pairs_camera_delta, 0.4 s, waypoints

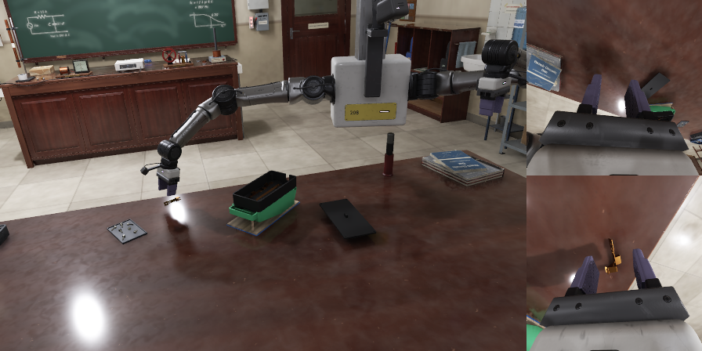R -402 59 1670, -14 92 35, -70 -35 63, 55. L 710 -205 1246, 7 92 39, -81 28 -51, 39. Base. Camera 779, -6 -91 -41

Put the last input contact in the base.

R: position x=-9 y=+24 z=-5 grip=-30 | L: position x=+0 y=+0 z=+0 | base forward=+0 left=+0 turn_left=+0.0
